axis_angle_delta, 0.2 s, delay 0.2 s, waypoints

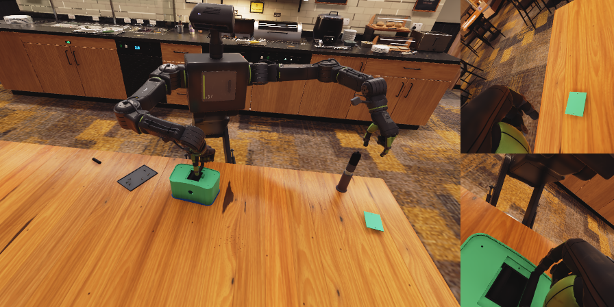R 437 -139 134, 4 -3 -100, -89 46 -5, 29, tips 16 17 124, 15 77 126, 6 45 63, -10 43 56, -22 42 51. L 582 502 252, 0 0 -100, -98 -21 0, 37, tips 15 -11 124, 15 -82 125, 6 -43 74, -10 -40 66, -21 -39 59. Base. Camera 1167 -222 748, -78 22 -59, 24 97 5

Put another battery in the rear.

right position: -0.1 -0.4 -1.1; gripper: 1.5; thumb: 0.1 1.0 -0.2; index: 0.0 -0.9 -0.1; middle: 0.0 0.0 0.1; ring: 0.0 0.0 0.0; little: 0.1 -0.1 0.0
left position: -0.1 -0.1 0.0; rotation: -0.33 -0.95 0.03 0.6; gripper: 3.7; thumb: 0.0 0.1 0.0; index: 0.0 0.1 0.0; middle: 0.0 0.0 0.0; ring: 0.0 0.0 -0.1; little: 0.0 0.0 0.0
base: 0.0 0.0 0.0
